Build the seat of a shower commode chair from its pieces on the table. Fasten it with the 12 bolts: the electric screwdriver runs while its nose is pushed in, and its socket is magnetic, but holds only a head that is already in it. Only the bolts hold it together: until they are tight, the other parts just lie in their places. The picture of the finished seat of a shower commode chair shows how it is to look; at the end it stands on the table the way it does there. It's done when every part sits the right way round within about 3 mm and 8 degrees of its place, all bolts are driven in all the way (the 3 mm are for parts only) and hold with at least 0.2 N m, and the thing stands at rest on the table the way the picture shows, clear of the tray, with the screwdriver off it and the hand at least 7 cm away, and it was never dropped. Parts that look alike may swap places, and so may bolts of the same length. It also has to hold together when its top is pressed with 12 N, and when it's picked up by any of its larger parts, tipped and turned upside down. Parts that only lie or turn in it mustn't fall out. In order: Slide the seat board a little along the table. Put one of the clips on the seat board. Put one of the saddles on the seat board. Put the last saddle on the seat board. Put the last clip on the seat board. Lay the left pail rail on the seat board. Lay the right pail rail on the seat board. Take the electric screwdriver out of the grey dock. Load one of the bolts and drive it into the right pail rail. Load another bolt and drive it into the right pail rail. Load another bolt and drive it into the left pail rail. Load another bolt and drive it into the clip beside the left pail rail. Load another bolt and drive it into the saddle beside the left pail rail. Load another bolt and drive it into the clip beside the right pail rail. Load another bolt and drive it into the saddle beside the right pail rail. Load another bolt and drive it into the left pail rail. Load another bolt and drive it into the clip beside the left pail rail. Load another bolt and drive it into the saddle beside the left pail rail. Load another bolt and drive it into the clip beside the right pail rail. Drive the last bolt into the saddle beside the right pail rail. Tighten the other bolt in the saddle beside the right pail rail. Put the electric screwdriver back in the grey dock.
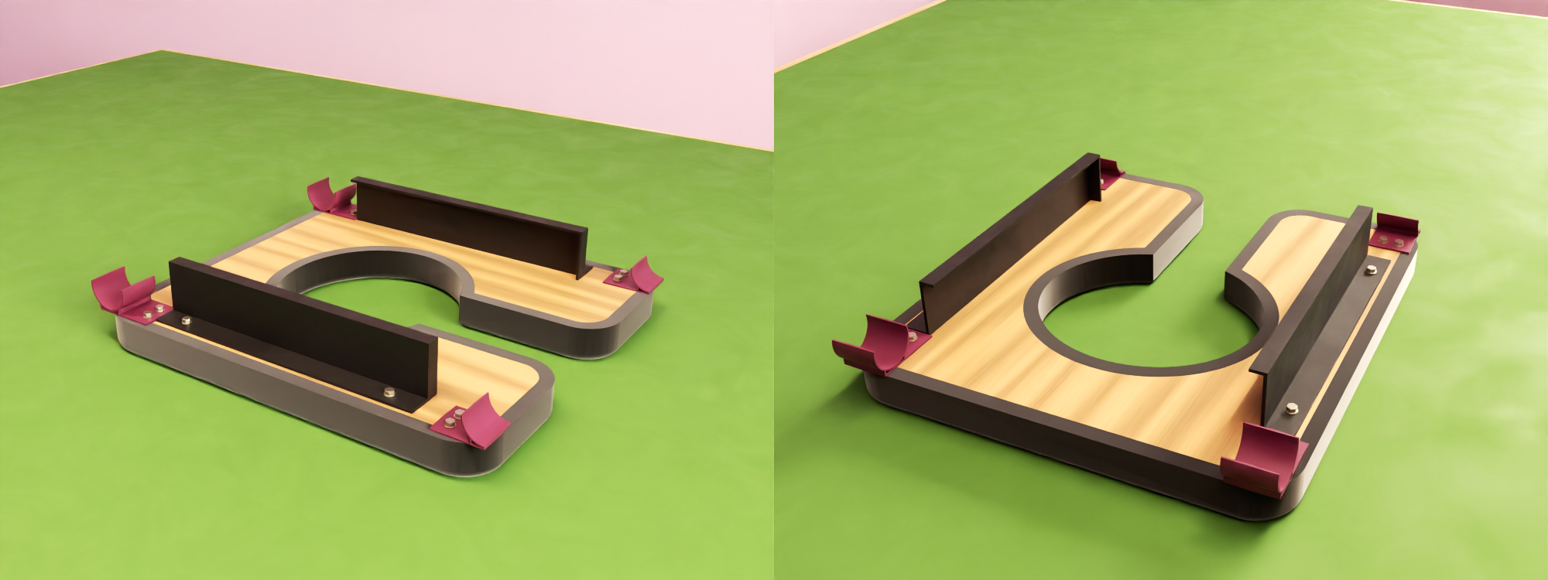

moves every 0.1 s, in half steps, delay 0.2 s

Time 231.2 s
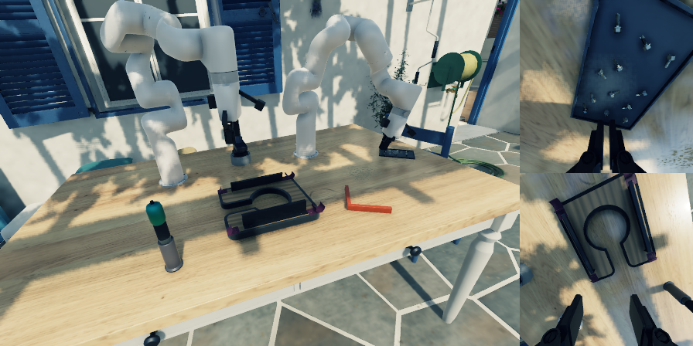C527 R469557419500600501479501402059e390482487 L640615515473596503489500401007e574490504

R439502411498546502500
R439502413498546502500
R443502417498544500500
R441502413498546500500
R443500413498546500500
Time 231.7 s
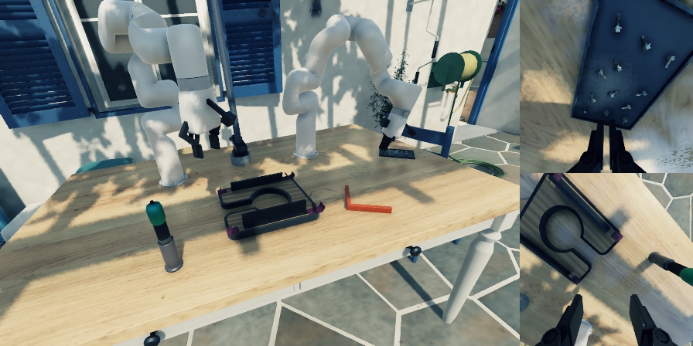C527 R453558396499600501440501420059e393481481 L640615515473596503489500401007e574490504

R445500415500544500500
R441500411498544500500
R443506413498544500500
R452512424498540500500
R455522433500536500500
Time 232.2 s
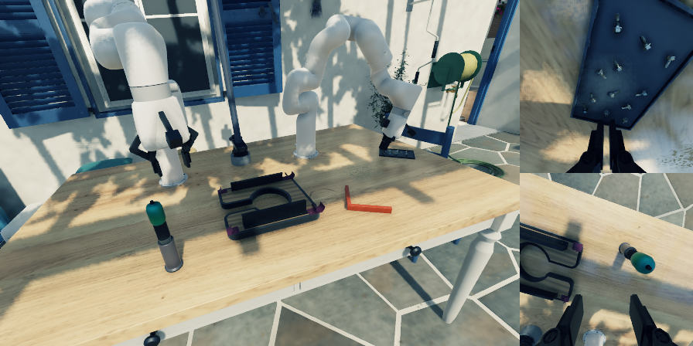C527 R438558372500600500413500451059e396483469 L640615515473596503489500401007e574490504

R467526450500526500500
R477526467498516500500
R488522483498508500500
R495518493
R500510500
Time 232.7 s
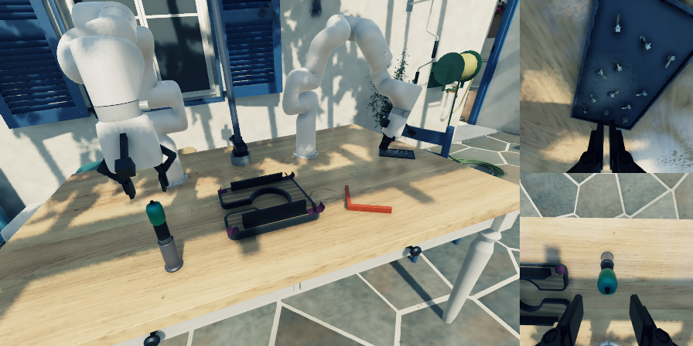C527 R430565360500600500404500472059e397485460 L640615515473596503489500401007e574490504

hold
hold
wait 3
R500500500500502500500
hold
hold
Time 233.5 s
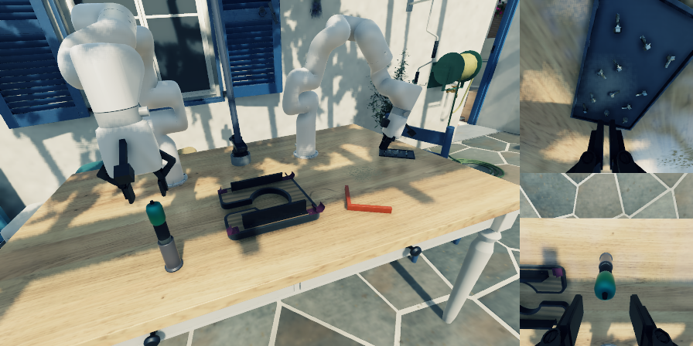C527 R430566360500600500404500471059e397485460 L640615515473596503489500401007e574490504

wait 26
R500502500
R500506500
R502516500
R502530502
R502540502
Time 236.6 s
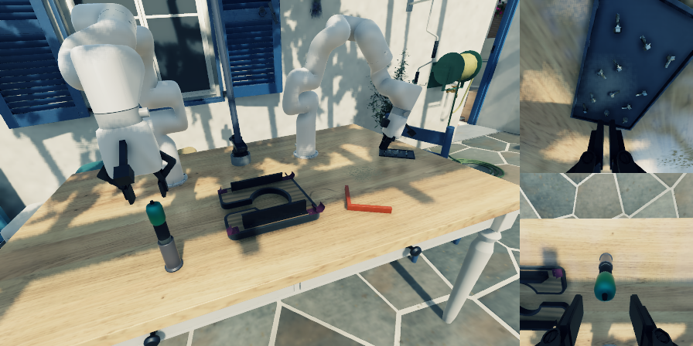C527 R430567360500600500404500472059e398485460 L640615515473596503489500401007e574490504

R502544500500498502500
R502542500
R502538502
R500530500
R500518500
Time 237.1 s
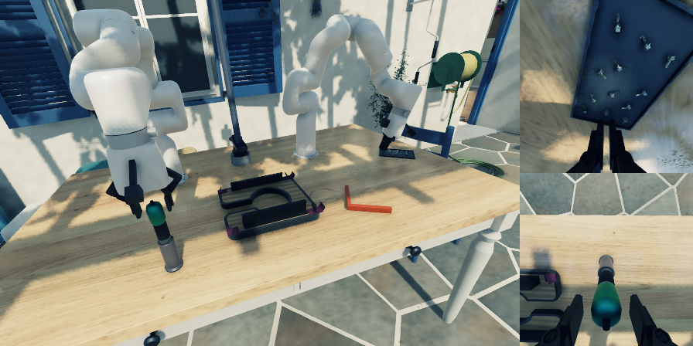C527 R430578360499600500404499471059e399486457 L640615515473596503489500401007e574490504

R500506498
hold
hold
R500500500500500500460
R500500500500500500460
R500500500500500500460
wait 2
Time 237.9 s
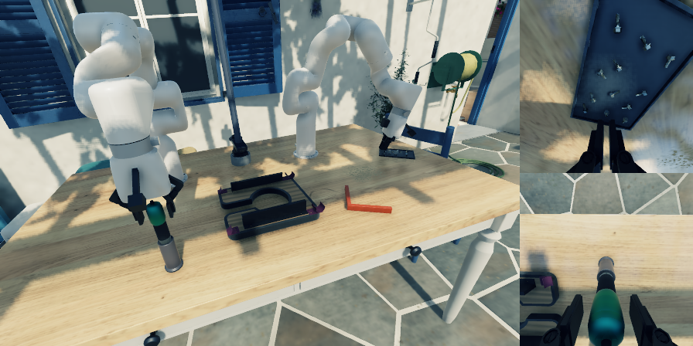C527 R430581360499600500404499471059e399486456 L640615515473596503489500401007e574490504

R500500500500500500460
R500500500500500500460
R500500500500500500461
hold
hold
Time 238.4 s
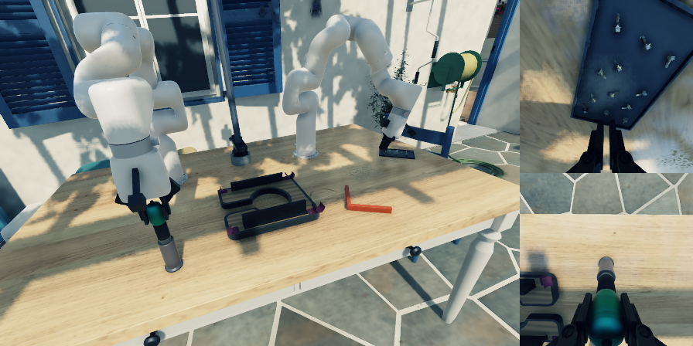C527 R430581360499600500404499471036e399486456 L640615515473596503489500401007e574490504

hold
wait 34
L500502500
L498506500
L498510500
L498510502
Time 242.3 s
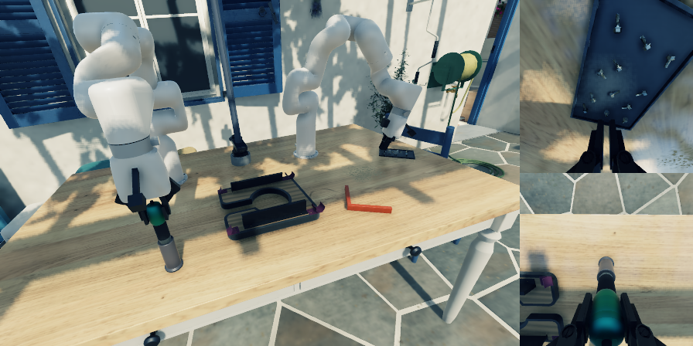C527 R430581360499600500404499471036e399486456 L640615515473596503489500401007e574490504

L498508502
L498506500
L498504498
L498504500500502500500
hold
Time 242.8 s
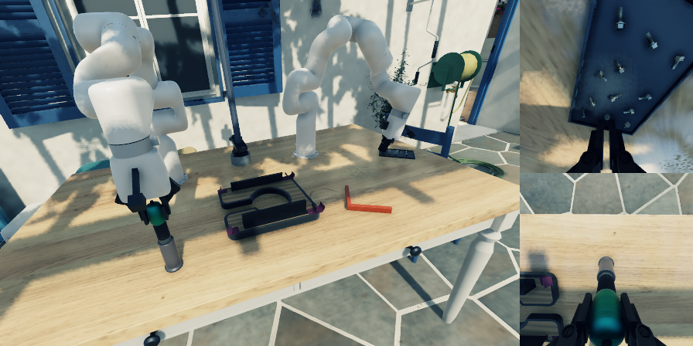C527 R430581360499600500404499471036e399486456 L640617515473596503489500401007e575491503

hold
hold
L500502500
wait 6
R500498500 L500500500500500500495
R500492500
R500482502
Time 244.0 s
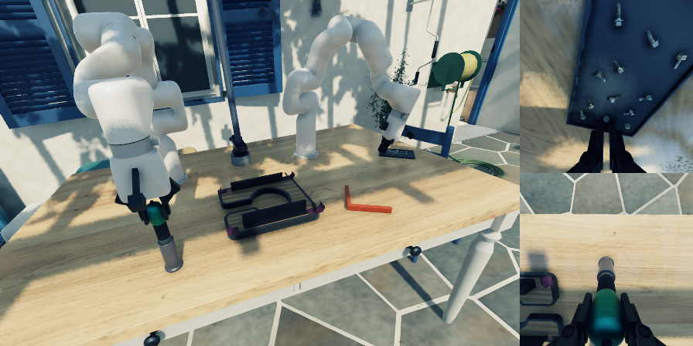C527 R430581360499600500404499471036e399486456 L640618515473596503488500401007e575491503

R500460500 L500502500500500500495
R500442498
R500428496
R500426500
R502422500
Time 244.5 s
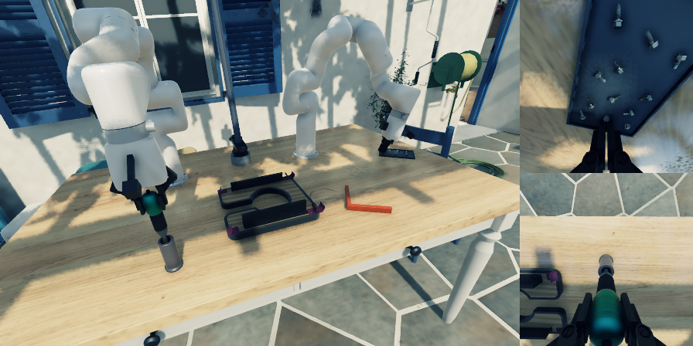C527 R430568360499600500404499471036e398485459 L640618515473596503488500401002e575491503

R506420503
R515430514500496500500
R525442525500492500500
R542458543500488500500
R556468557500484500500
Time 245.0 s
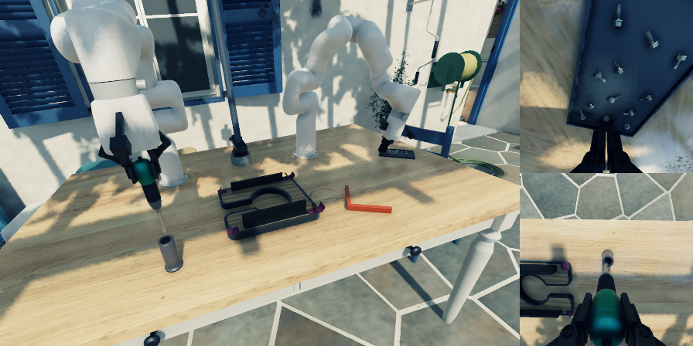C527 R434550364499600500405500468036e397484463 L640618515473596503488500401002e575491503

R567478568500480500500
R568486572502480500500
R565486568500482500500
R560488561500482500500
R542492543500486500500
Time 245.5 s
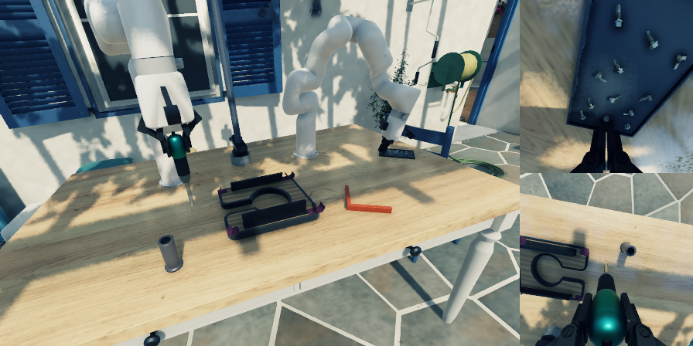C527 R451546382499600500412499452036e396482472 L640618515473596503488500401002e575491503

R525494527
R513498513502498498500
hold
R498498498500500500500
hold
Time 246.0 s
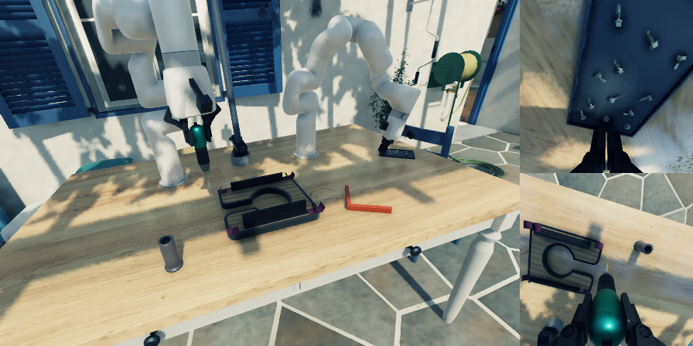C527 R456545387500600500415500448036e396482475 L640618515473596503488500401002e575491503

hold
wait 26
R502498500 L500500500
R506498503 L498494500
R509498505500498500500 L498486498
R519498510500496500500 L499470488496506502500
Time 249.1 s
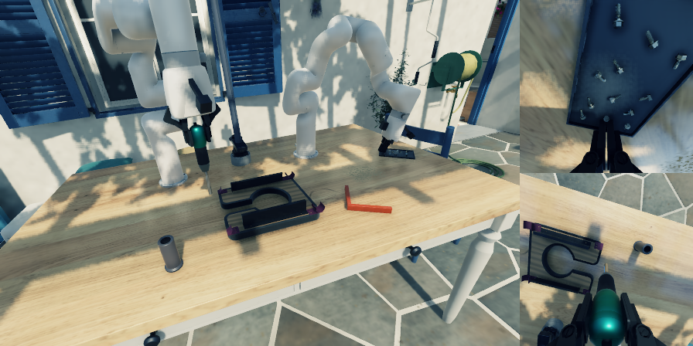C527 R457545387500600500415500447036e396482475 L639617515473596503488500401002e575491503

R529498513500496500500 L496454477492512503500
R536498518500496500500 L492440465487518507500
R540498519500494500500 L483432450483526508500
R544498521500494500500 L477436435479534510500
R546498523500494500500 L470448424475540509500
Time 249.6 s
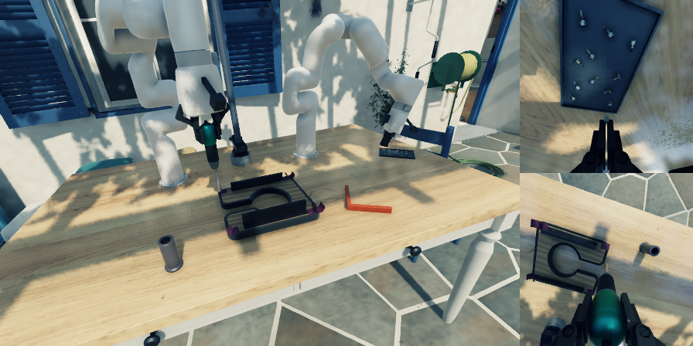C527 R466545391500600500417500444036e397482474 L637603506470595497472488405002e568486513

R546498521500494500500 L459468413471542511500
R544498521500494500500 L458482411469542509500
R546498523500494500500 L448494406467542508500
R546498523498494500500 L444496409467540504500
R546498521500494500500 L435500412465538504500
